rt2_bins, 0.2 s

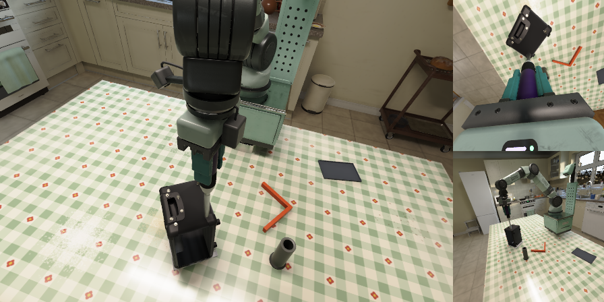R 527 2 364, 0 1 -100, -99 14 0, 30. Camera 764 76 651, -70 -14 -70, -28 95 9

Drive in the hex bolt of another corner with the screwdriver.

0 128 128 128 128 128 128 255
